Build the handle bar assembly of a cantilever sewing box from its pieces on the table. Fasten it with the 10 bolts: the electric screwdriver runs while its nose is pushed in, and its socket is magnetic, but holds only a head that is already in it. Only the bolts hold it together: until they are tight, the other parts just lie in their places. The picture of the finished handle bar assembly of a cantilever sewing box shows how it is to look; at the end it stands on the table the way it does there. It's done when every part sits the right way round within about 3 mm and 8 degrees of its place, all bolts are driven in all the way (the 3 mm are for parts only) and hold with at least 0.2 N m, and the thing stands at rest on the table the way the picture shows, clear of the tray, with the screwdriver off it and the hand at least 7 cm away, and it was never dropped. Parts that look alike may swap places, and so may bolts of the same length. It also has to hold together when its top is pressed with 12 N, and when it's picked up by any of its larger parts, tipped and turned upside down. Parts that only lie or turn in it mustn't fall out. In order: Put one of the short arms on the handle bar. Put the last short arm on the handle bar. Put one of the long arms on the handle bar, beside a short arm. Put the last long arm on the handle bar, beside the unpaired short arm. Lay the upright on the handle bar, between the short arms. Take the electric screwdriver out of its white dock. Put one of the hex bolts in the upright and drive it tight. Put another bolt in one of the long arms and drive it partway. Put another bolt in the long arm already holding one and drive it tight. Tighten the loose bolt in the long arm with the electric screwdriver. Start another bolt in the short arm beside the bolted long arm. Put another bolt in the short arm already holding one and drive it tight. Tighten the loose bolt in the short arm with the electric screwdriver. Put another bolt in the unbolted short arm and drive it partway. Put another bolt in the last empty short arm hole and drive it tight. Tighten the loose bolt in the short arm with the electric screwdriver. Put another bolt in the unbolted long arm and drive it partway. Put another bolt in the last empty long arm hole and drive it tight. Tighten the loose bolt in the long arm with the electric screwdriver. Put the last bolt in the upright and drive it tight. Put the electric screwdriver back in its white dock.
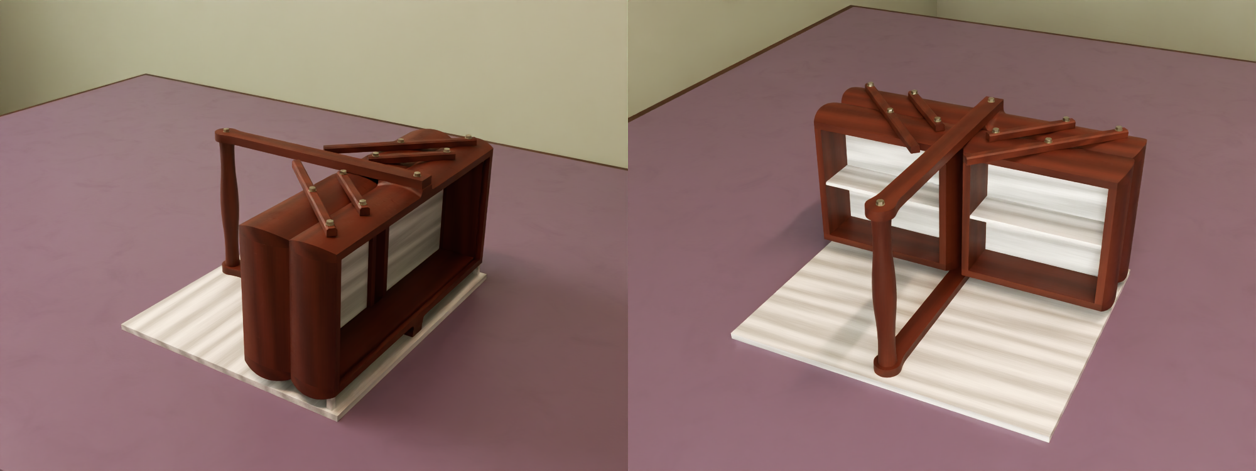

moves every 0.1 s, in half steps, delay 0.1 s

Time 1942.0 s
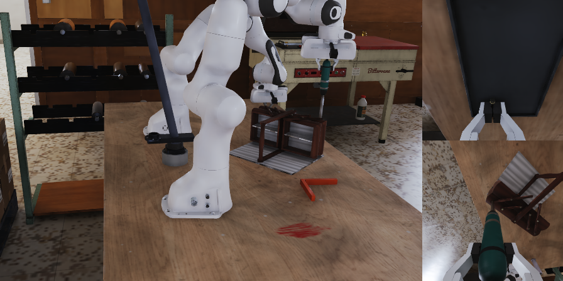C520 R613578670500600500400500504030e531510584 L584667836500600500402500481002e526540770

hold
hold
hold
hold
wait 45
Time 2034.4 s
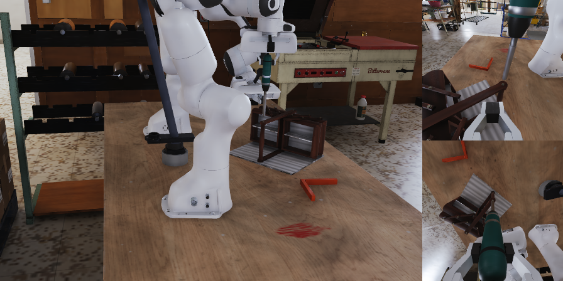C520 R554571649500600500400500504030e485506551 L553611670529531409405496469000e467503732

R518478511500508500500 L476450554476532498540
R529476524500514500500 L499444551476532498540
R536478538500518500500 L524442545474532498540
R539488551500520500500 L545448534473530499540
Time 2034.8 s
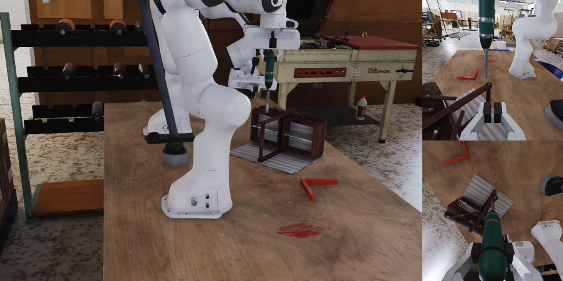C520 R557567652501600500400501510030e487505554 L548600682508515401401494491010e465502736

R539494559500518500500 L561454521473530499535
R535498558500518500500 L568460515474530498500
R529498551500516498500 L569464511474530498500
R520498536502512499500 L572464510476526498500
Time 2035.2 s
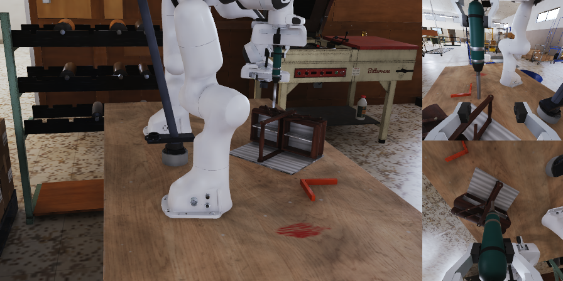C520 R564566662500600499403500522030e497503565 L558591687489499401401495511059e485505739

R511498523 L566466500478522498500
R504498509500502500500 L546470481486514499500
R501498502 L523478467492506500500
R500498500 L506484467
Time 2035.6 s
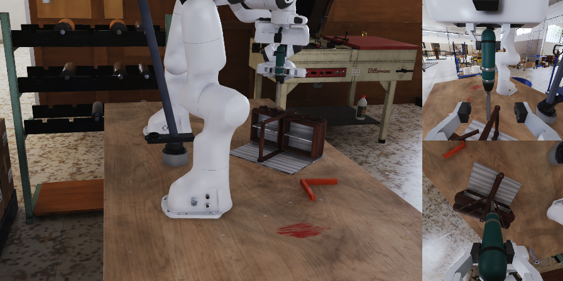C520 R568566669501600500404501530030e502503569 L572583687471484406404499530060e501511740

L499496479
L497498489
hold
R500498500
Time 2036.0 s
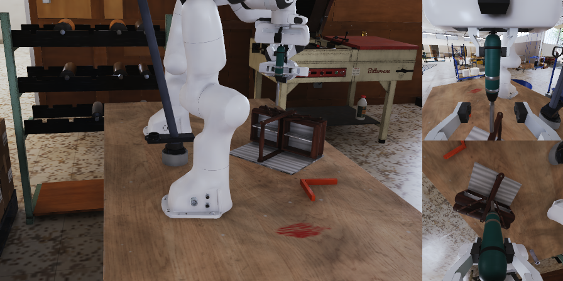C520 R568566669501600500405501530030e502503569 L572581682470482406405500530060e501511739

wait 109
L499500498
L496498491
L495496480
L490492467
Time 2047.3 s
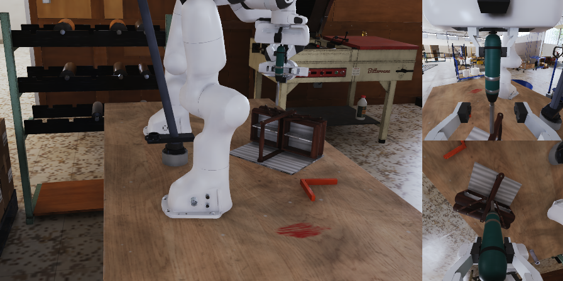C520 R568566669501600500405501530030e502503569 L572581681471482406405500530060e501511739

L486490457
L486490457
L487494462
L491494471
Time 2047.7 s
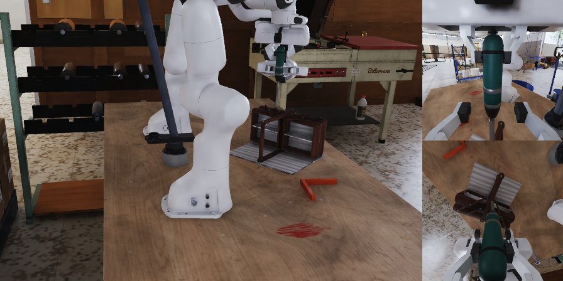C520 R568566669501600500405501530030e502503569 L570579673471482406405500530060e498509737

L493494478
L496496484500500500500
L495496486
hold
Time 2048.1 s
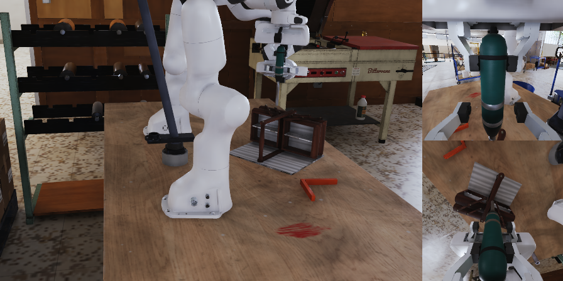C520 R568566669501600500405501530030e502503569 L568578669471482406405500530060e496509735

L499500498
hold
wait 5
L500500500500500500460
L500500500500500500460
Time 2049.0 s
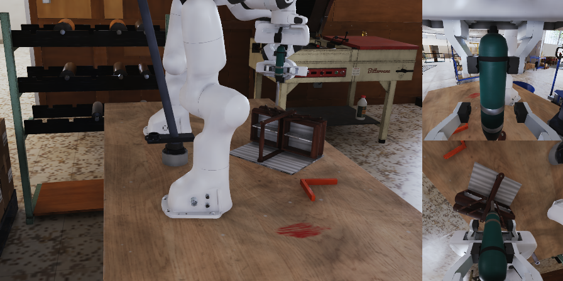C520 R568566669501600500405501530030e502503569 L568578667471482406405500530060e496509735

L500500500500500500460
L500500500500500500460
hold
hold
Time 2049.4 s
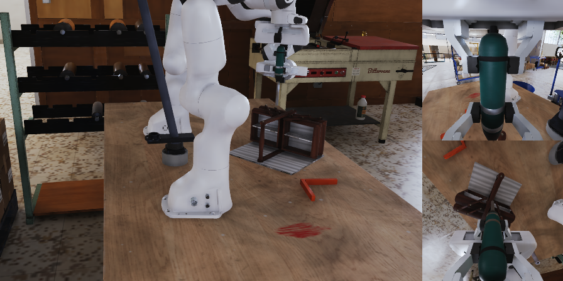C520 R568566669501600500405501530030e502503569 L568578667470482406405500530030e496509735

hold
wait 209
R500500500500500500522
hold
hold
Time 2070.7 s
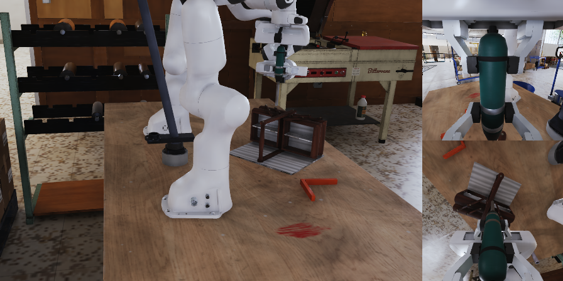C520 R568566669500600500405500530037e502503569 L568578667471482406405500530030e496509735

hold
hold
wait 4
R500492500
R500482500
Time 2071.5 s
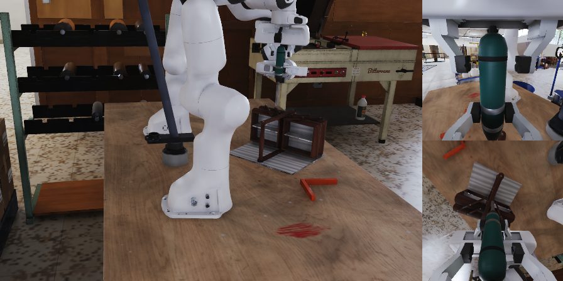C520 R568566669500600500405500530052e502503569 L568578667471482406405500530030e496509735

R500466500
R500452500
R504440484
R510438461
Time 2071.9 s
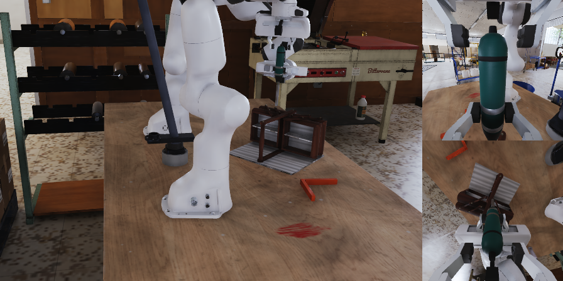C520 R568559669500600500405500530052e502503568 L568578667471482406405500530030e496509735

R517454432 L502498509
R521478410500500500500 L505496522
R521492400 L509492546
R521494402 L510488568
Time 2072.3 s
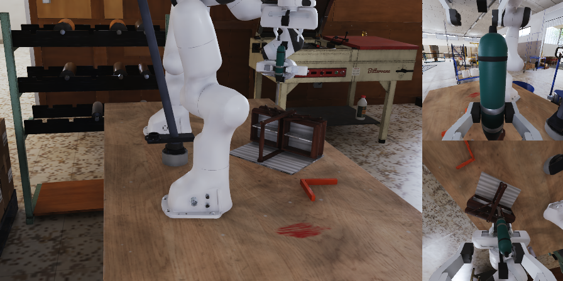C520 R572550653501600500404501530052e496503562 L568578670471482406405500530030e496509736

R518494412 L500490591500504498500
R517494424 L487494602499512498500
R511494447 L475500605498522500500
R508498467 L470504604500532502500
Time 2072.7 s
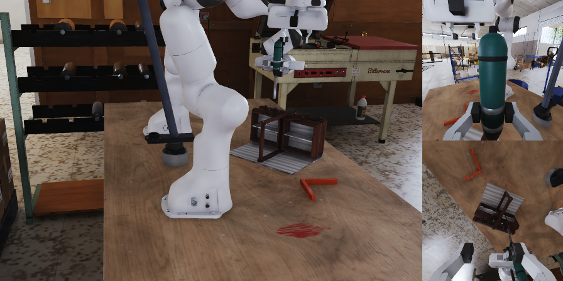C520 R575548635501600501405500530052e488504554 L567576690466483408406501535030e496508740

R504500484 L466506603500540502500
R501500494 L464506602498546500500
L463506606498550500500
L464506609500550500500
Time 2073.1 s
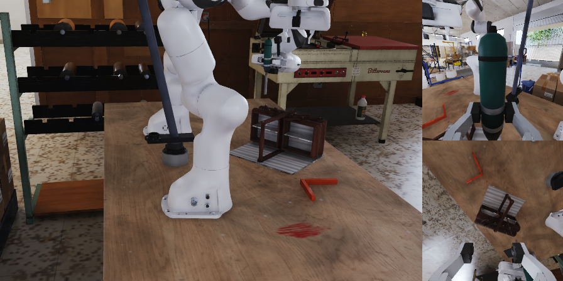C520 R576548632501600500405501530052e486505553 L560577711441483421420501559030e504512745

L467506607500550502500
L467506605500550502500
L465506605498552501500
L465504607498552500500
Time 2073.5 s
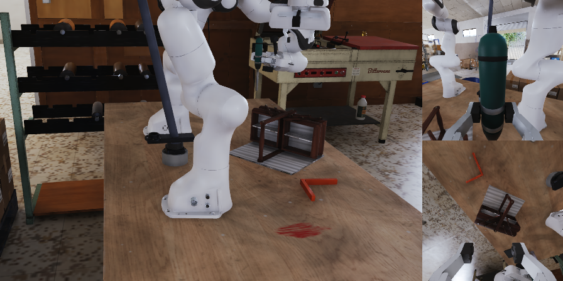C520 R576548632501600500405501530052e486505553 L553578731421483442441500581030e512519750

L465504607500552500500
L464504609500552500500e506508518
L466504609500552500500
L466504609500550500500
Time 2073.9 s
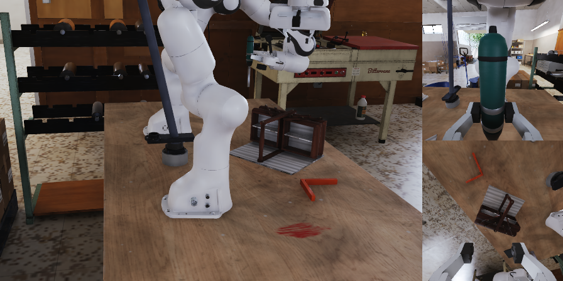C520 R576548632501600500405501530052e486505553 L545580757404483477476501597030e516522753

L467504607502550500500
L464504609502552500500
L465504607500552500500
L465504607500552500500
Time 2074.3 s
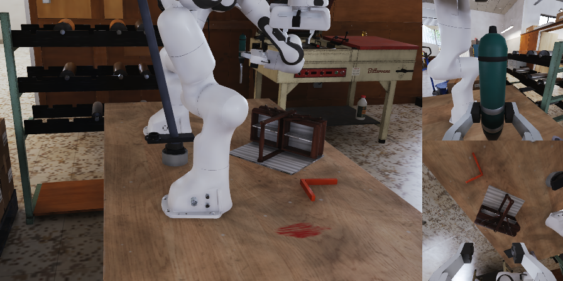C520 R576548632501600500405501530052e486505553 L537581780402482510511500599030e512519755

L465504605500552500500
L466502603498552500500
L466500603498552500500
L466500603500552498500
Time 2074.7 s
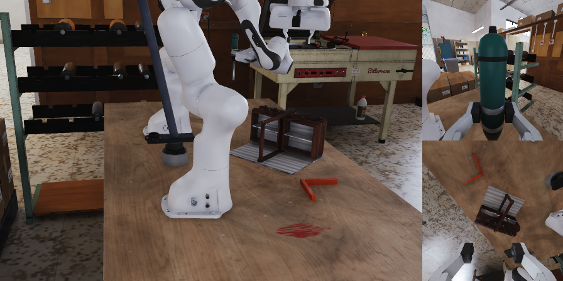C520 R576548632501600500405501530052e486505553 L531582799410482540540500592030e502513752

L464502602500546498500
L464504602498540500500
L466510593498530500500
L471514581498522500500
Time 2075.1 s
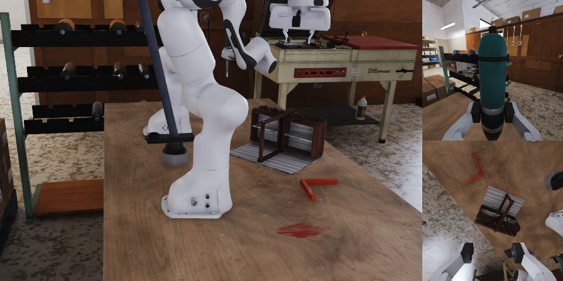C520 R576548632501600500405501530052e486505553 L523582821427482566567500574030e490507749

L480520561
L487524542500506500500
L496524526
L498518516
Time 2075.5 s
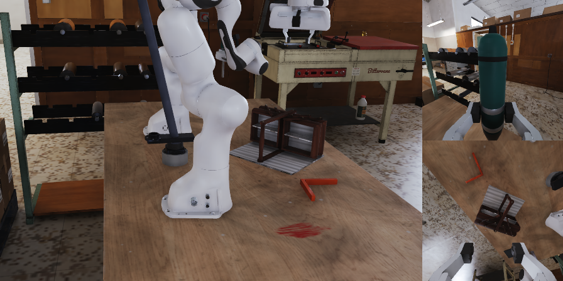C520 R576548632501600500405501530052e486505553 L518587835434482573574499567030e488507752

L499508510
hold
hold
hold
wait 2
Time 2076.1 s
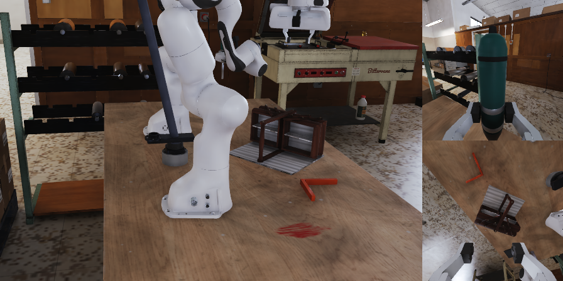C520 R576548632501600500405501530052e486505553 L518589837434482573574500567030e490508754

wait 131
L500500500
L500508500
L500520500
L502536500
L504550501
L502562500
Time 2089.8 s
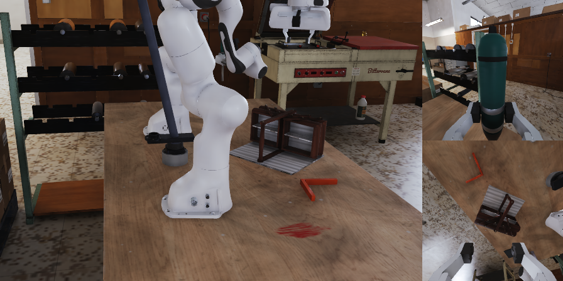C520 R576548632501600500405501530052e486505553 L518591837434482573574500567030e493509756

L502566500
L500566500
L500566500
L500562500
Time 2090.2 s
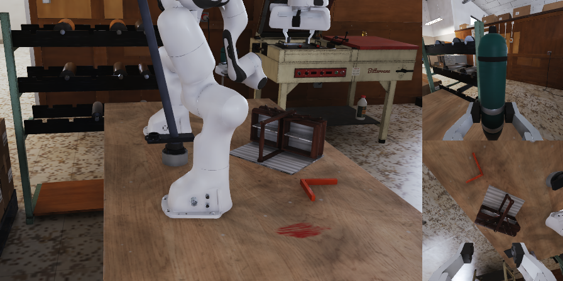C520 R576548632501600500405501530052e486505553 L519606837434482573574499567030e502516763

L500554500
L500538500
L500528500
L500524500
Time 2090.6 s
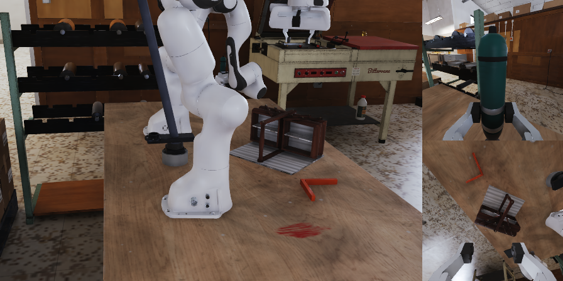C520 R576548632501600500405501530052e486505553 L519618837434482573574500567030e509522768

L500524502
L500522502
L500520500
L500518500
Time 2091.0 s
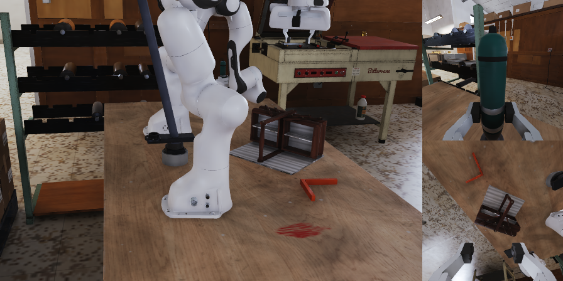C520 R576548632501600500405501530052e486505553 L519623837434482573574500567030e512526771

L500514500
L500510500
L500508500
L500506500
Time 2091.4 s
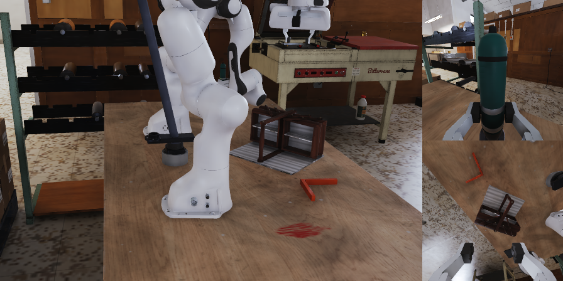C520 R576548632501600500405501530052e486505553 L519626837434482573574500567030e513528772

L500504500
L500502500
L500504500
L500506500
L500508500
L500510500
L500512500
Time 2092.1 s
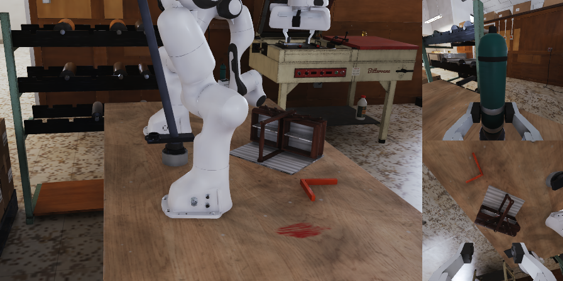C520 R576548632501600500405501530052e486505553 L519627837434482573574500567030e514528772

L500508498
L502506499
L502506499
L503506497
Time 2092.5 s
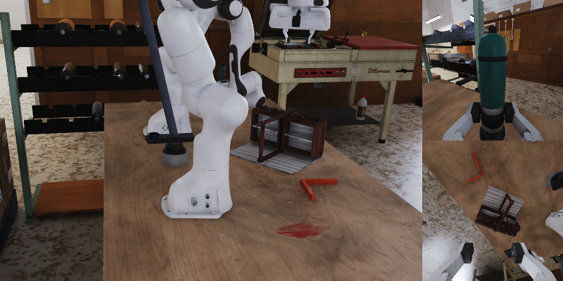C520 R576548632501600500405501530052e486505553 L518629837434482573574500567030e515530773

hold
hold
hold
hold
Le539500434
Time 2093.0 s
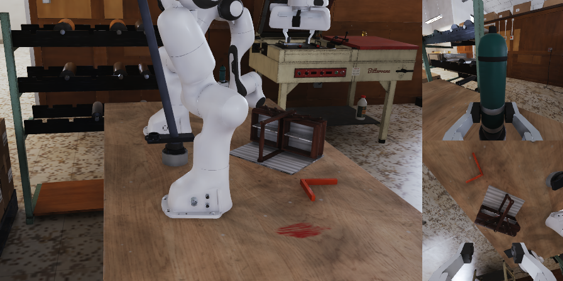C520 R576548632501600500405501530052e486505553 L518629837434482573574500567030e515530773

hold
hold
R500500500 L503502497
hold
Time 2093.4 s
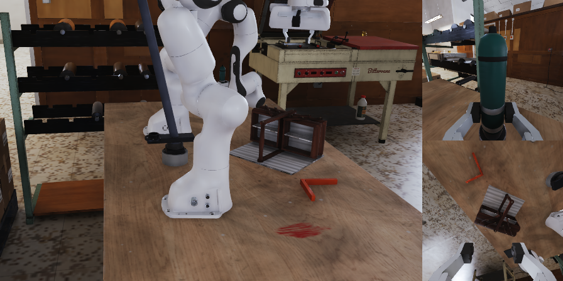C520 R576548632501600500405501530052e486505553 L518630837434482573574500567030e520530765

R500500500
hold
hold
L505502495
hold
hold
hold
L503502497
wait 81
L505502497498500500522
hold
L503502497
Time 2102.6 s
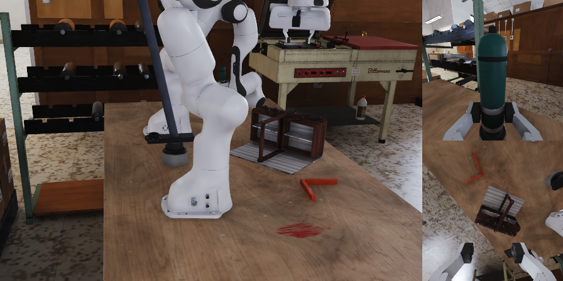C520 R576548632501600500405501530052e486505553 L518630838434482573574500567030e520530765

hold
hold
L500498500
L502498499
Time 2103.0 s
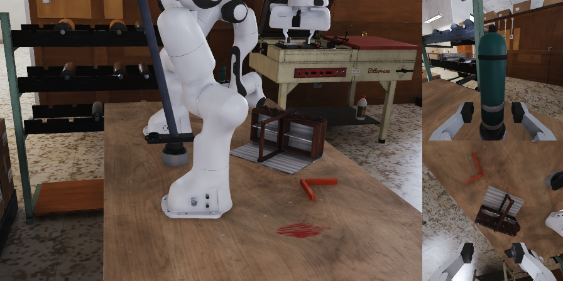C520 R576548632501600500405501530052e486505553 L519630837434482573574500567052e520530765

L508500492
L517500482
L529498468
L539492458
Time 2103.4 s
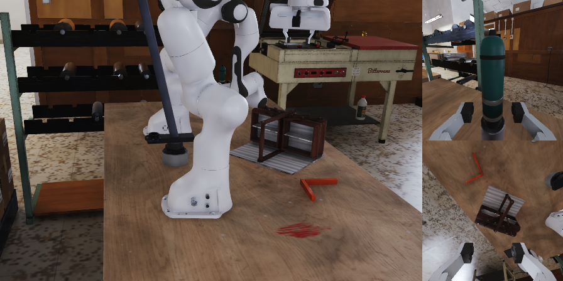C520 R576548632501600500405501530052e486505553 L521630834434482573574500567052e521530764

L545482454
L542478455
L532482465
L518488480
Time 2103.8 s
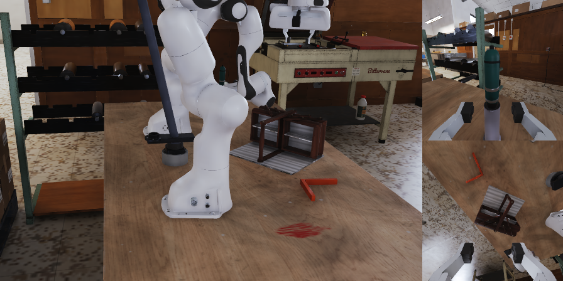C520 R576548632501600500405501530052e486505553 L530626825434483573574500567052e521529759

L508494492
hold
hold
hold
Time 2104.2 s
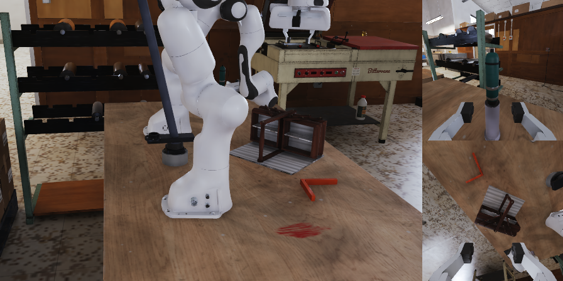C520 R576548632501600500405501530052e486505553 L532625823434483573574500567052e522528758

hold
hold
hold
hold
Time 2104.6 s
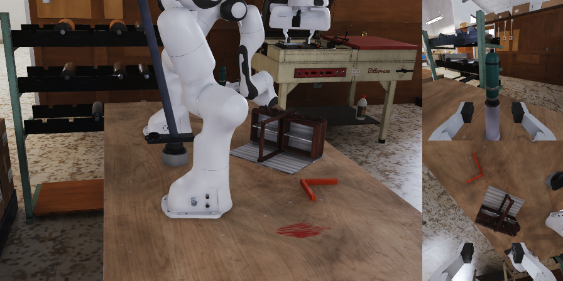C520 R576548632501600500405501530052e486505553 L532625823434482573574500567052e522529758

hold
hold
hold
hold
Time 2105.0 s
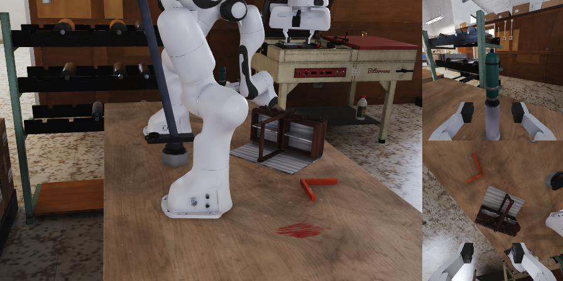C520 R576548632501600500405501530052e486505553 L532625823434482573574500567052e522529758

done
